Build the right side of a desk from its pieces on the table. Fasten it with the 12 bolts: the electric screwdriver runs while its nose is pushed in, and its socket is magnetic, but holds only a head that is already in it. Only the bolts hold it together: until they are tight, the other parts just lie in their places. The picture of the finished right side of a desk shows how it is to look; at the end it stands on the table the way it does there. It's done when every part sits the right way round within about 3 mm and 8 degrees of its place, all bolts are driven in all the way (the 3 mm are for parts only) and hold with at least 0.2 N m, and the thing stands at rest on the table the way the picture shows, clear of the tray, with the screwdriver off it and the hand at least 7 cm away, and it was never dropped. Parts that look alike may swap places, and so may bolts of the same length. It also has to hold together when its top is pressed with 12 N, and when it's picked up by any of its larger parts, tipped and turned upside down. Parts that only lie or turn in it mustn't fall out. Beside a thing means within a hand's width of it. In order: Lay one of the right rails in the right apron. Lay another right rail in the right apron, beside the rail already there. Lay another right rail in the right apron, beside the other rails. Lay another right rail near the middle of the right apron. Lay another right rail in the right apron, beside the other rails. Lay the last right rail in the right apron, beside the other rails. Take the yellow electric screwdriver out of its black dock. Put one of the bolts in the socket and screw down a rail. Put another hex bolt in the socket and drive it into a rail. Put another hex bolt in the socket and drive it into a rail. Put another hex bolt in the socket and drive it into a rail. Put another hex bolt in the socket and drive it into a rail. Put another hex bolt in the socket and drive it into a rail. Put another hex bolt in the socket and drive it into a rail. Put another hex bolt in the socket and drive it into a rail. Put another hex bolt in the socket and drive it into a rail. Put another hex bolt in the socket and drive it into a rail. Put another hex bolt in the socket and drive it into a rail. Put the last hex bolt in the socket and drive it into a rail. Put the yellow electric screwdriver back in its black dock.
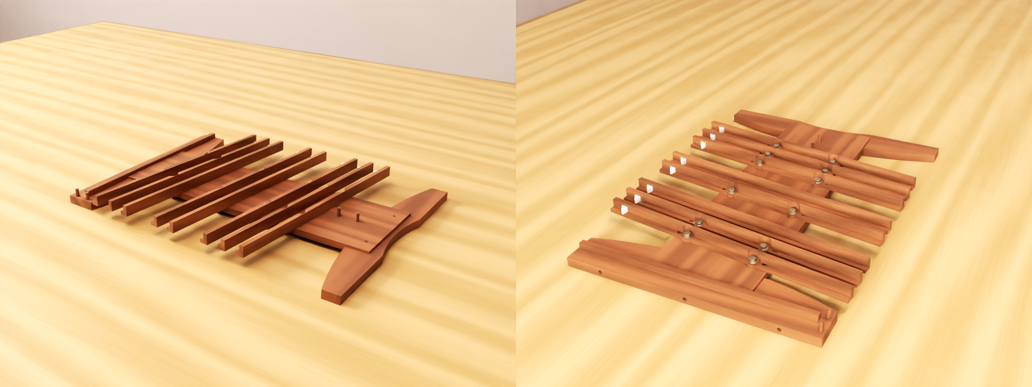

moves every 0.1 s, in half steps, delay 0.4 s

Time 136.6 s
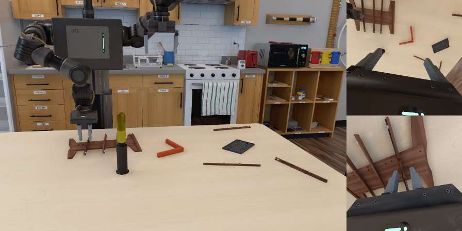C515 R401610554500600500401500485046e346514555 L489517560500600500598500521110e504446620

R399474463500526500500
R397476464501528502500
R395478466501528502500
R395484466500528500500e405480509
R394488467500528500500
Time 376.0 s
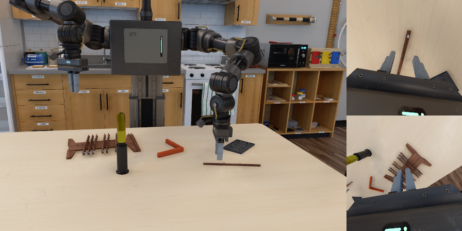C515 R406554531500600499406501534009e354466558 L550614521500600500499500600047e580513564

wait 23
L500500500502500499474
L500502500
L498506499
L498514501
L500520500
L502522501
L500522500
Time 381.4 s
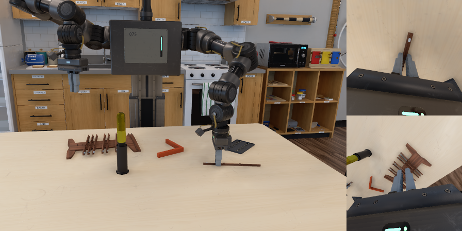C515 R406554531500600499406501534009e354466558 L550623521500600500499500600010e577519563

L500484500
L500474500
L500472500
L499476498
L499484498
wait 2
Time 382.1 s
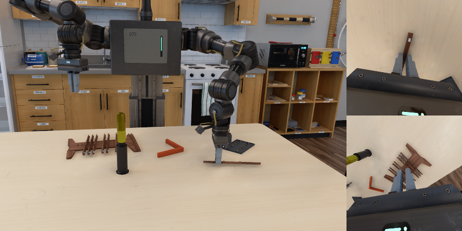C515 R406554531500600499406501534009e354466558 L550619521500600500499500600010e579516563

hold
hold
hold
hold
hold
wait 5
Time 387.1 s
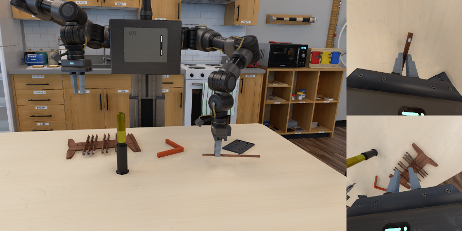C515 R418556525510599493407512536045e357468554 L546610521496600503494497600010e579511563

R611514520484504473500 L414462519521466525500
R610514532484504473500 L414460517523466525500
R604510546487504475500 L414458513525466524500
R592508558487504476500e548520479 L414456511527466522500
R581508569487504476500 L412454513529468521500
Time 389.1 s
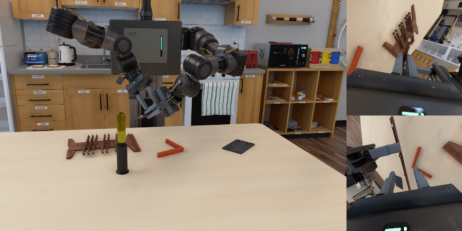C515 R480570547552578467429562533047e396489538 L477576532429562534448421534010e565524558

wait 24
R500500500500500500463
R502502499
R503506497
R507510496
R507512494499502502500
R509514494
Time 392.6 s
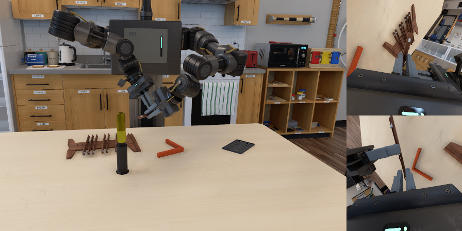C515 R483573545551579466428561534009e398492537 L478576532429562534448422534010e565524558

R508506498
R505506496
hold
hold
R498500501500500500491
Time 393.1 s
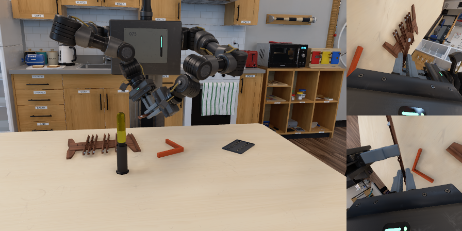C515 R485577544551579466428561534009e400496537 L478576532429562534448422534010e565524558

hold
hold
hold
hold
hold
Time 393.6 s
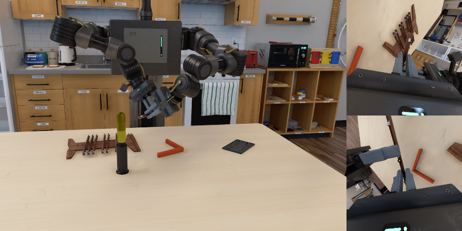C515 R485577544551579466429561534004e399497537 L478576532429562534448422534010e565524558

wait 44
L500500500500500500516
hold
hold
hold
hold
R497502503 L503496497
R491508506501498502500 L511490493
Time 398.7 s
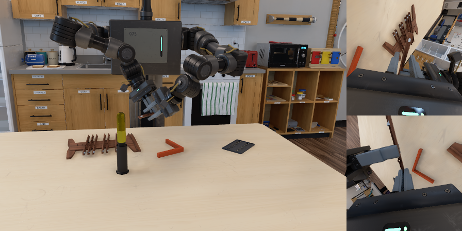C515 R485577544551579466428561534003e399497537 L478576532429562534448421534026e565524558

R481518513500494508500 L526478489499500498500
R468530519500490515500 L542470487499500496500
R453540527502482522500 L559476488495500491500
R443548534504476530500 L573492495491500484500e538454508
R438552540506472536500 L582508503487502475500e543446513
R439554543506470538500 L589522509484502465500
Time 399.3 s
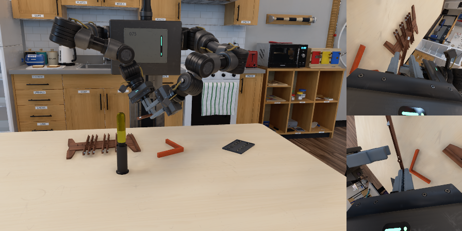C515 R481581546548581468424557531003e399498537 L482572530430563534447422534026e567520558

R436554546508468537500 L594534512481500460500e543458520
R436552548510466537500 L596536511481500460500e539454521
R436550548512466536500 L596536511481500460500
R438546546513466534500 L596532511481500460500
R445546542514470529500e523518500 L597532513480500458500e523462517
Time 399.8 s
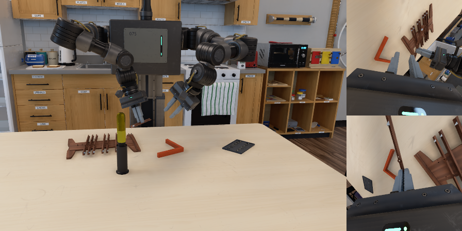C515 R466594556529594481406531511003e401499537 L504575530447581525431442542026e577508562

R454548535513474524500 L599534513480500458500
R465544524509482516500 L589528509481500462500e513466511
R476540513505488511500 L577526510485500467500e506470507
R486526504 L555512506489500474500
R495520504 L535508505493500483500
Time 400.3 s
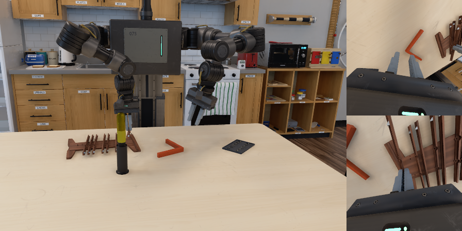C515 R451607567505600497401504485003e407504537 L529584533480598509416478549026e585499567

L518504504495500491500
R500504500 L507502502
R500500500
hold
hold
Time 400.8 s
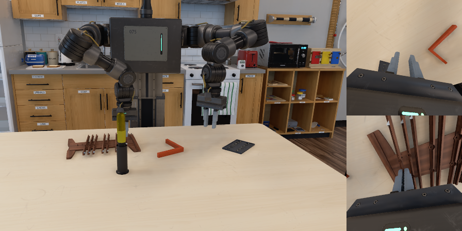C515 R447614569500600499402500480003e408510538 L542588535500600500414500550026e587495568

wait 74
R500502500
R498508501502500499500
R496514501
R494520500
R494520500
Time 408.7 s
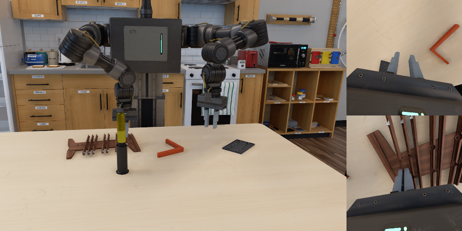C515 R448614569500600499402500480003e408510538 L542588535500600500414500550026e587495568

R494516500
R498510501502500499500
R501508502
R501508502
R498506501
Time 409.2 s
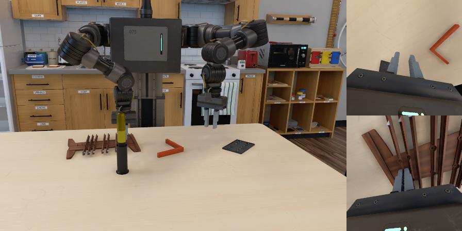C515 R446618569500600500402500480003e406514538 L542588535500600500414500550026e587495568

hold
R498504501500500500500
hold
hold
hold
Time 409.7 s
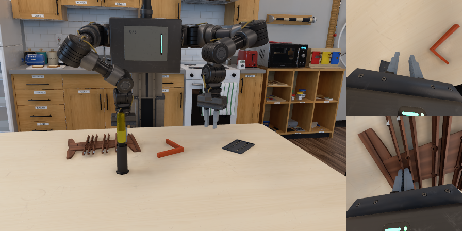C515 R446619569501600501402501480003e405515538 L542588535500600500414500550026e587495568

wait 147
R498500501500500500514
R498500501500500500506
hold
hold
hold
R498494501
R498486501
R500472494
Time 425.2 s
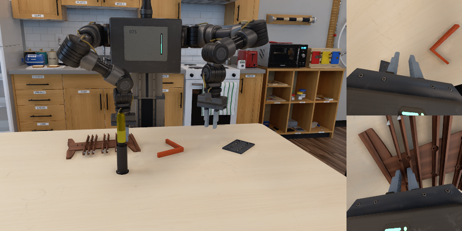C515 R446619569501600501402501480008e405515538 L542588535500600500414500550026e587495568

R502458485500502500540
R506444467500504500540
R509436450500506500540
R511434435500508500540e483428498
R509438427501510502500
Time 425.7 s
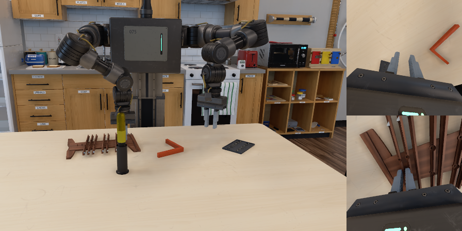C515 R446615569501600501402501480009e404510537 L542588535500600500414500550026e587495568

R511436420501510502500
R513434420500510500500
R514436422500510500500 L500500500
R516434421500512500500
R516436421500510500500e506450507
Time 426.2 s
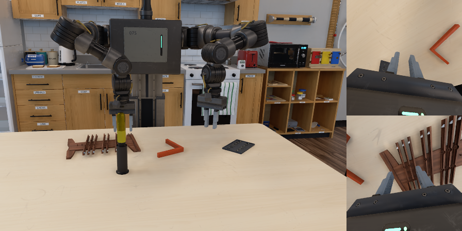C515 R448599554500600501401500487062e400493537 L542588535500600500414500550026e587495568

R516436421500510500500
R516436421500510500500
R515436419500510500500
R515434417498510501500
R513438420498510501500
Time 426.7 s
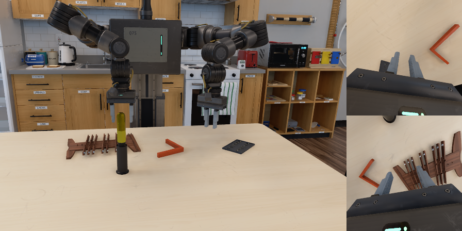C515 R452582533501600501400501496062e399481539 L542588535500600500414500550026e587495568

R514444424498510501500
R515450432500510500500
R511460443500508500500
R506474455498506501500
R503490472498504501500
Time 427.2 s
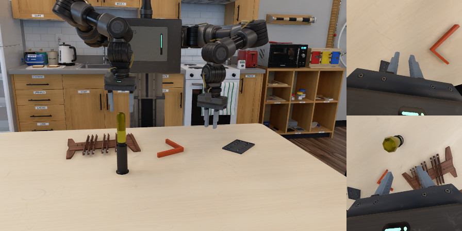C515 R456566512501600501400501505062e407473541 L542588535500600500414500550026e587495568

R501502487
R499506496
hold
hold
hold
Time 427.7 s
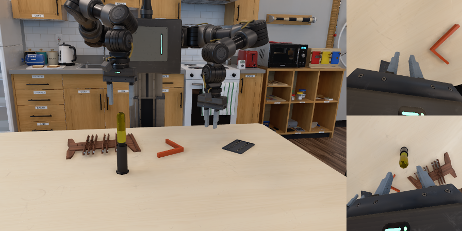C515 R458558500500600500401500510062e414472542 L542588535500600500414500550026e587495568

hold
R500500500
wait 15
R500508500
R502520499500498500484
R501534498500496500500
R499544498500494500500
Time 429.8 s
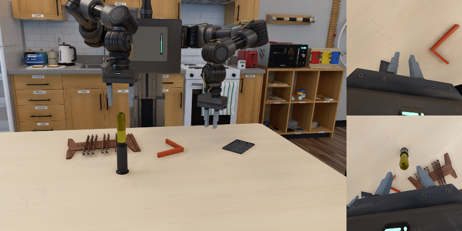C515 R458559500500600500401500510062e415473542 L542588535500600500414500550026e587495568

R499554498
R502556499500498500500
R500556500
R500554500e503528495
R498546501
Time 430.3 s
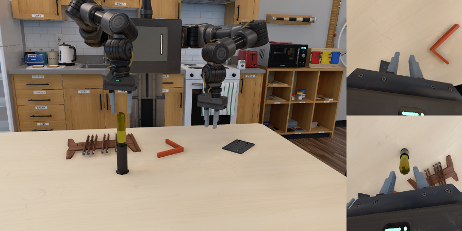C515 R459568499501600500400500507046e415479541 L542588535500600500414500550026e587495568

R499538502
R498526501
R498518499
hold
R500502500
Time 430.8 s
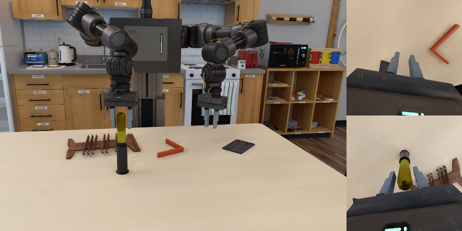C515 R459582500500600501400500507046e417486539 L542588535500600500414500550026e587495568

R500500500500500500460
R500500500500498500460
R500500500500498500460
R501500502500500500469
hold
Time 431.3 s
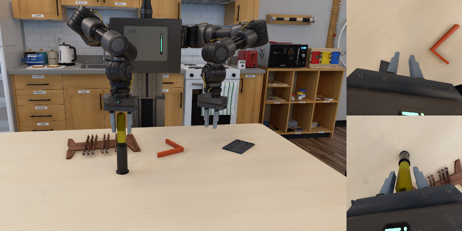C515 R458584499500600500400500507046e417488539 L542588535500600500414500550026e587495568

hold
hold
hold
hold
hold
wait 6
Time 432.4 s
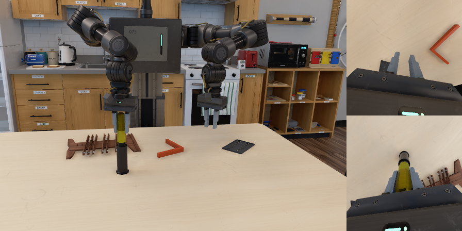C515 R458584499500600500400500507029e417488539 L542588535500600500414500550026e587495568

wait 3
R502496501
R502490501
R502474499
R499458498
R498438499
R498424501
R500412500
R500408500
R500410500
R500422500
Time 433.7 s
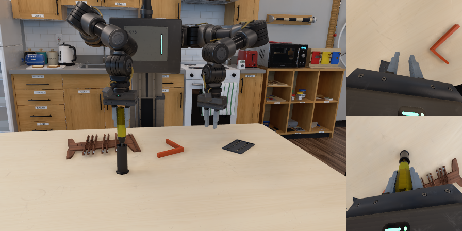C515 R458572499501600500400501507029e416480540 L542588535500600500414500550026e587495568

R500442500
R500462500
R500480500
hold
hold
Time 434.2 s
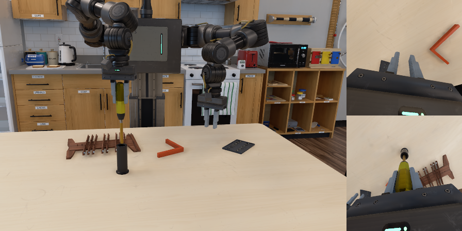C515 R458553499500600500400500507029e416468544 L542588535500600500414500550026e587495568

R499498502
hold
hold
hold
hold
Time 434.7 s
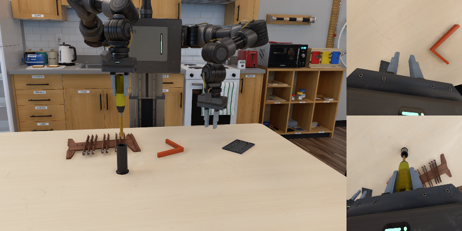C515 R458550499500600501400500507029e416467544 L542588535500600500414500550026e587495568

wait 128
R501496502 L503500503500498500500
R499492504500498500500 L508504508500492500500
R501488510500494500500 L521508515500480500483
R503482518498488501500 L536514525500466500500
R505482528498484501500 L549516534500454500500
R507482533500478500500 L559520540500444500500
R507490540502474499500 L563522543500438500500
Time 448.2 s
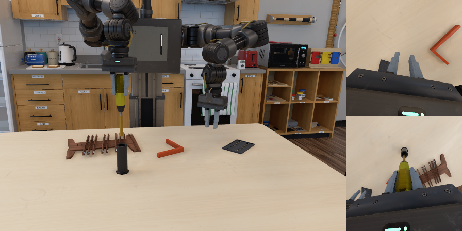C515 R458549500500600501400500504029e416466545 L545589537500600500409500542022e589496570

R506500544500470500500 L568522546500434500500
R505512548499470498500 L571522547500432500500
R507526548499470498500e483496498 L571522549500434500500
R505538542500474500500 L571524549500434500500
R505542534500478500500 L571524547500434500500
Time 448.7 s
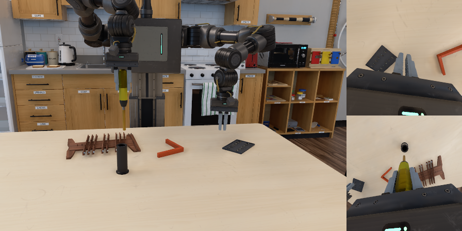C515 R460547508500600500401500484029e411461546 L559594546500600500400500496008e601501582

R503542526502482499500 L571526547500434500500e536508565
R499536519502486499500 L568526546500434500500
R500528515500492500500 L563524543500438500500
R501518510498496501500 L558520538502444499500
R502510508500496500500 L548514531500454500500
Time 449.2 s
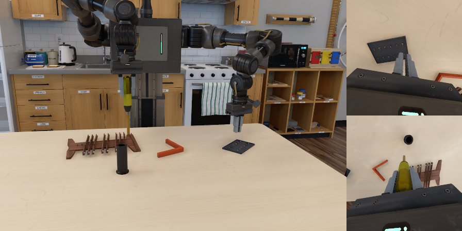C515 R461556518501600500407501463029e408463545 L578601559500600500420500440008e613504600

L533510522500468500500
L516506514499482498500
L506502507
L501498502500498500500
L500498500
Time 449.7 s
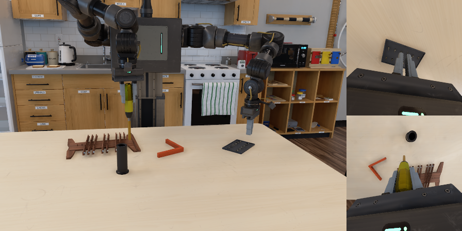C515 R461561521501600500409501458029e408466543 L591606568499600500455500411008e619506613

hold
hold
hold
hold
hold
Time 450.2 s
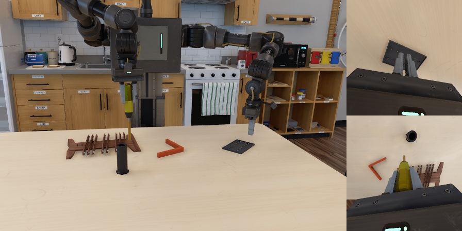C515 R461561520501600500409501458029e408466543 L592606568500600500458500409008e619506614

R496498501 L498500499 B495500496
R486498502500504500500 L491500488500502500500 B482500485
R468496505498506501500 L479498475500506500500 B468501473
R456492512498508499500 L469494471499508498500 B463501467
R462492514498506499500 L472490483498508499500 B469501474
R494498502500502500500 L496498499500502500500 B482500486
R532502489502494501500 L525506516500494500500
